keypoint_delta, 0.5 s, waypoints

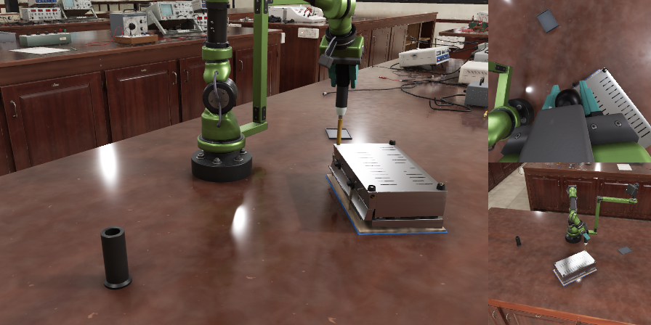R 253 217 1159, 22 85 48, 92 -1 -40, 39. Camera 479, 0 35 94, 100 0 0

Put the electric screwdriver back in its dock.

R500502500509500496491500504
